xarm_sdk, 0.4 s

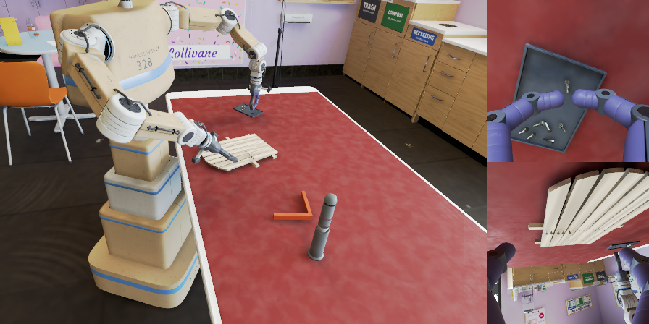R 392 -57 107, 24 72 -65, -87 45 18, 110, tips 0 -64 146, 0 63 147. L 383 518 33, 0 0 -100, -9 -100 0, 7, tips 0 12 130, 0 -11 130. Base. Camera 693 -1058 758, -18 81 -56, 97 25 6
right.set_servo_cartesian([391.9, -57.0, 106.7, 164.1, 47.7, -129.4])
right.set_gripper_position(741)
right.move_thumb(0.0, -63.6, 146.1)
right.move_index(0.0, 62.9, 146.6)
left.set_servo_cartesian([382.7, 518.1, 32.7, -179.8, 0.0, -5.4])
left.set_gripper_position(46)
left.move_thumb(0.0, 12.3, 130.4)
left.move_index(0.0, -11.1, 130.3)
base.move(0.0, 0.0, 0.0)

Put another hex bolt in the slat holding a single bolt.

right.set_servo_cartesian([392.0, -57.0, 106.6, 164.1, 47.7, -129.4])
right.move_thumb(0.0, -64.0, 145.9)
right.move_index(0.0, 62.6, 146.5)
left.set_servo_cartesian([383.0, 518.9, 7.3, -179.8, 0.0, -5.4])
left.move_thumb(0.0, 11.8, 130.3)
left.move_index(0.0, -10.9, 131.1)
base.move(-0.1, 0.2, 0.0)
